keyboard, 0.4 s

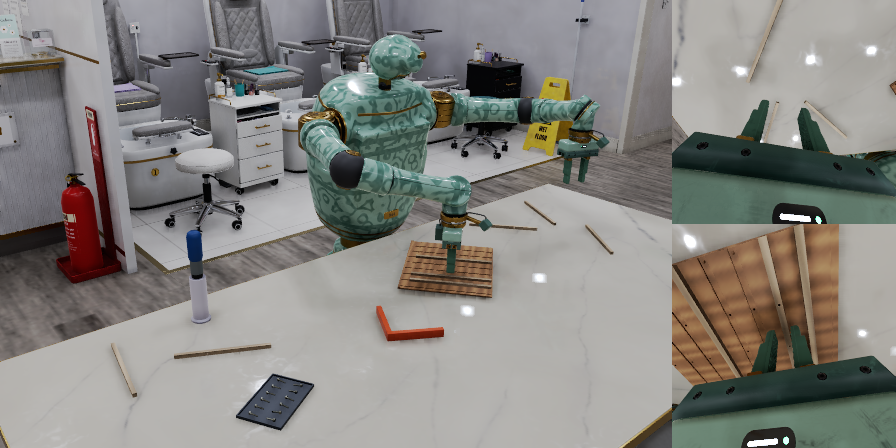R 302 771 1599, 1 100 0, -22 0 -98, 20. L 720 635 1924, -1 100 0, -96 -1 -28, 42. Base. Camera 816, 0 38 93, 100 0 0

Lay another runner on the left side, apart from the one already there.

R> a32 r40 s13 L> d49 f67 w1 e10 x1
